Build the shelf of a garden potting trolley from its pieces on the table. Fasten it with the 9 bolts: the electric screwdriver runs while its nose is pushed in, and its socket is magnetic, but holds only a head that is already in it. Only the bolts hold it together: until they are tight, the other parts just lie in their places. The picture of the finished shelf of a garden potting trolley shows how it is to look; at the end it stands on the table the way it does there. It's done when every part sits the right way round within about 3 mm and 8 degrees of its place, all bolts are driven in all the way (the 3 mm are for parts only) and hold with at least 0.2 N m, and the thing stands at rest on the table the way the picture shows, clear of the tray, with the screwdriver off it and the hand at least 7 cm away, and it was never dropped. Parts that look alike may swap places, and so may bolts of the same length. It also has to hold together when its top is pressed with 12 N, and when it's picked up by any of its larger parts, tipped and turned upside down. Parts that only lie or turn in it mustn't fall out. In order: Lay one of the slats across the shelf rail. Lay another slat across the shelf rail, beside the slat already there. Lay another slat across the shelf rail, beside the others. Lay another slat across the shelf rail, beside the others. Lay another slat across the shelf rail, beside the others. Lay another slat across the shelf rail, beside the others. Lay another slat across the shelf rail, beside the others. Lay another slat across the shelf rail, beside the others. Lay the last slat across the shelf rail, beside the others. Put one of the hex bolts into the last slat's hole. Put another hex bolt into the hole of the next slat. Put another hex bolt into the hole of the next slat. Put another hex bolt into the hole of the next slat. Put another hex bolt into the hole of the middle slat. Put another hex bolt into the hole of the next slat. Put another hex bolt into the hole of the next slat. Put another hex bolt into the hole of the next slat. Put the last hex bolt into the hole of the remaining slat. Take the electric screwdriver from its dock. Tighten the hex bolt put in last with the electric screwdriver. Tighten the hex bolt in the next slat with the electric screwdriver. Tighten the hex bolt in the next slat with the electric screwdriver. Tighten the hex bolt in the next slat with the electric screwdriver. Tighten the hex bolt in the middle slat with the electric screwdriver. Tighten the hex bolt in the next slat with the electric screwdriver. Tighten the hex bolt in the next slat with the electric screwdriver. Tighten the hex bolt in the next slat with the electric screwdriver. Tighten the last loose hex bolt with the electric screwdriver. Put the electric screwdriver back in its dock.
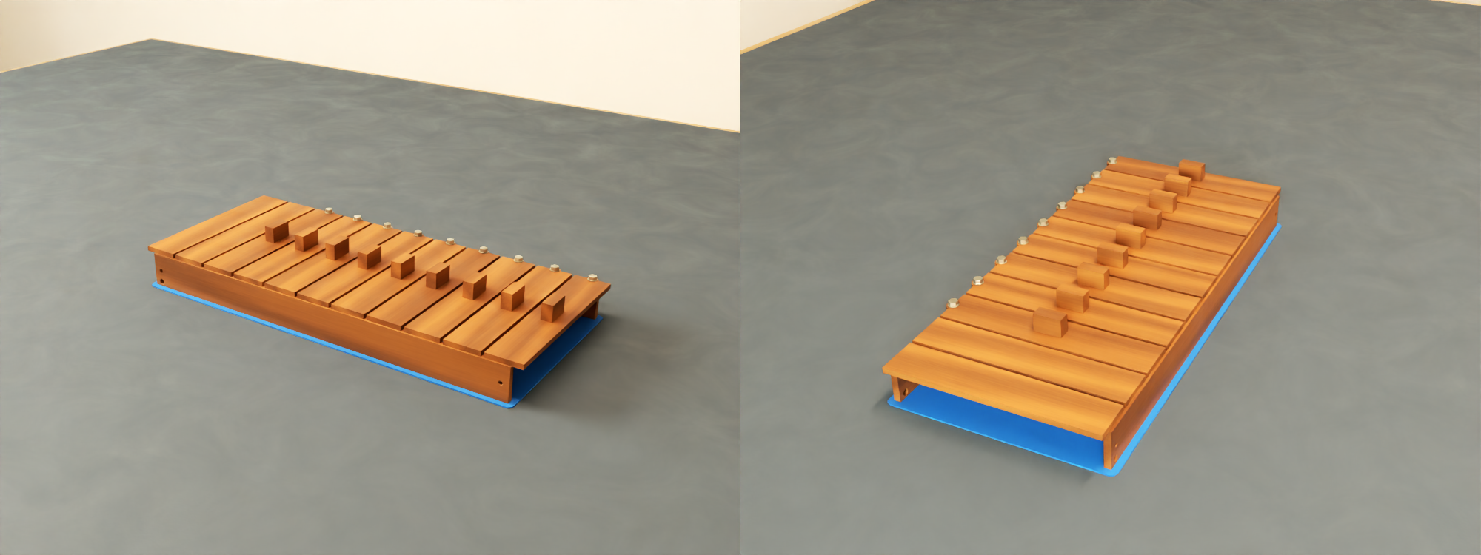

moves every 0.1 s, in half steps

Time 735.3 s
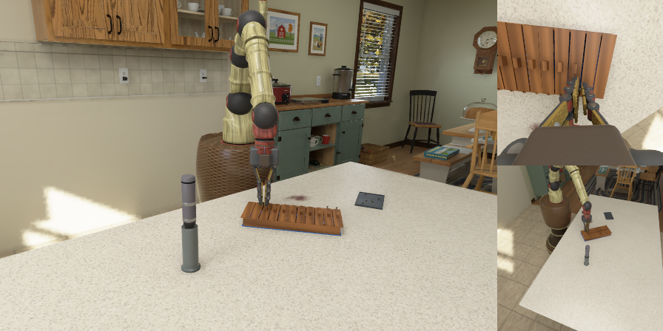C516 R518608523501600500400502504004e505463596

R501478502
R507480501
R527484499500502500500
R550486496499504503500
R578490492499506503500
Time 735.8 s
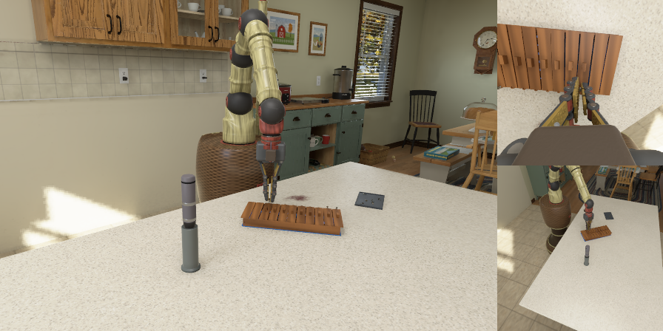C516 R525604522500600499400500506004e507462597

R597492491500506500500
R610492493500508500500
R609494496500508500500
R604496494500508500500
R594498493499508498500
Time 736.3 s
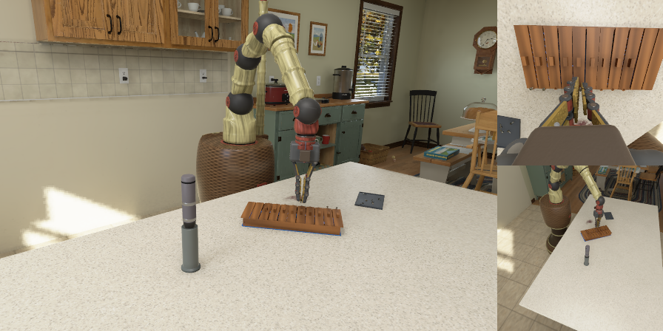C516 R552603520499600500401499513004e520466596

R579502494499508498500
R562502496499506498500
R537504501500504500500
R519502501499504498500
R507502501
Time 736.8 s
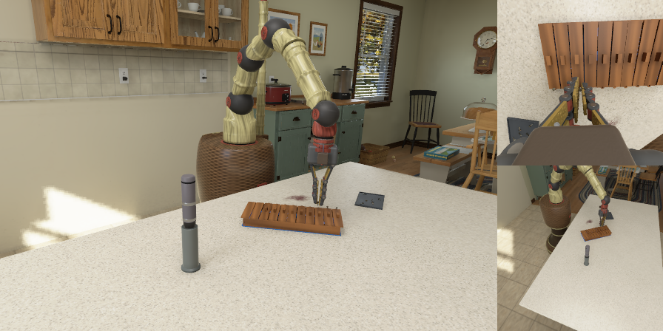C516 R563605519500600500402500518004e528470594

R504500500
hold
R504498503
hold
hold
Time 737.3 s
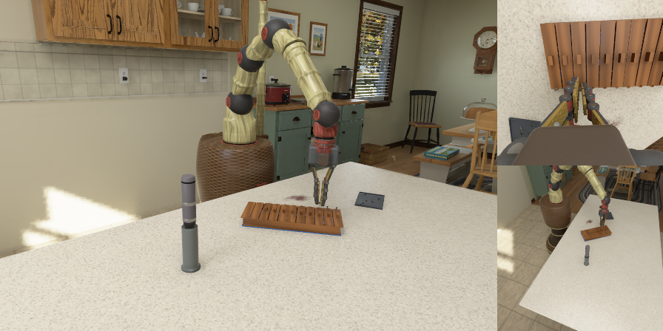C516 R564605519500600499402500518004e528471594

hold
hold
R501498502
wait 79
R497496504
R498498505
R498500505501500502500
